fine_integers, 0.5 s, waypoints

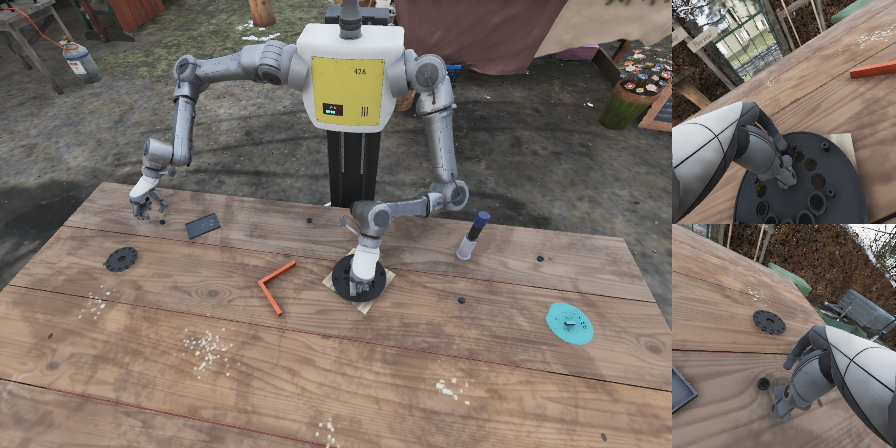R 431 -665 35, 14 5 -99, 82 -57 9, 17, tips 16 27 122, 17 74 124, 7 47 81, -11 43 71. L 600 90 24, 9 -12 -99, -100 -2 -9, 4, tips 17 -37 122, 18 -65 124, 7 -49 68, -11 -47 60. Base. Camera 1037 129 870, -62 -12 -78, -17 99 -2
43107,-66538,3535,27551,14448,2305,1749,1575,2684,12247,1726,7439,12393,689,4667,8058,-1077,4317,7107,60030,8968,2445,22151,-21889,2286,363,1745,-3706,12210,1848,-6484,12371,711,-4895,6792,-1138,-4682,6038,0,0,0

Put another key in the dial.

43105,-66537,3530,27553,14449,2304,1744,1559,2694,12243,1707,7438,12386,686,4660,8060,-1079,4316,7116,60034,8954,2301,22149,-21887,2290,508,1742,-3649,12187,1849,-6579,12369,712,-4846,6820,-1135,-4645,6068,-1,1,0
